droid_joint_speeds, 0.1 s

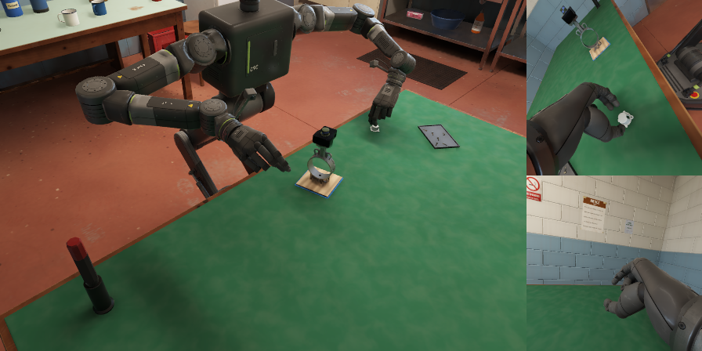R joints 42 86 -42 127 1 -40 117, 530 -343 286, 74 30 -59, 67 -41 62, 20, tips 15 22 124, 15 71 125, 7 43 74, -10 41 66, -22 39 60. L joints 25 80 -36 107 111 -61 -69, 356 341 46, 0 0 -100, -18 98 0, 37, tips 15 -21 125, 24 -72 125, 6 -73 125, -10 -40 66, -21 -39 60. Torso joints 247. Base. Camera 1007 -841 835, -57 52 -64, 67 74 0

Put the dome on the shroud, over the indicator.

[0.00, 0.00, 0.00, 0.00, 0.00, 0.00, 0.00, 0.79, 0.000, 0.000, 0.000, 0.000, 0.000, 0.000, 0.000, 0.000, 0.000, 0.000, 0.000, 0.000, 0.000, 0.000, 0.000, -0.05, -0.02, -0.02, -0.03, -0.01, 0.05, -0.05, 0.62, 0.000, 0.000, 0.000, 0.000, 0.000, 0.000, 0.000, 0.000, 0.000, 0.000, 0.000, 0.000, 0.000, 0.000, 0.000, 0.000, 0.000, 0.000, 0.00]
